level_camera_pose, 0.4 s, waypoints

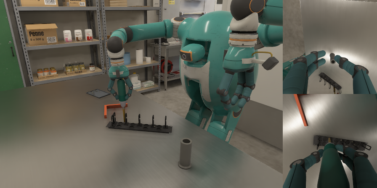R -97 349 884, 7 100 -3, 100 -7 3, 26, tips 0 -22 145, 12 22 146, -12 21 147. L 236 218 494, 0 100 0, -85 0 -52, 22, tips 0 20 145, 12 -19 147, -12 -18 146. Base. Camera 1259, -1 36 93, 100 2 0
R476587471507600497600493503026t500500500i500500500m500500500 L559555373500600500415500448022t500500500i500500500m500500500 B500500500

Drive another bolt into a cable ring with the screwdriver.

R476588471508600497600493503012t500526489i500477491m500478491 Lt500499500
